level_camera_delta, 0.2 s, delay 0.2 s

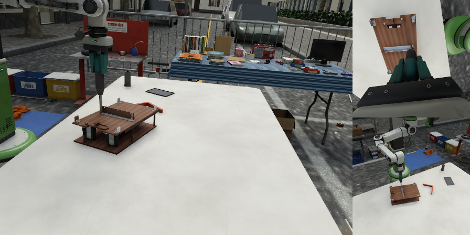R -274 249 1086, 1 100 0, -95 1 32, 32. Base. Camera 1266, 2 36 93, 100 -7 0

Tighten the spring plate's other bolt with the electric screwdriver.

R500500500500500500468
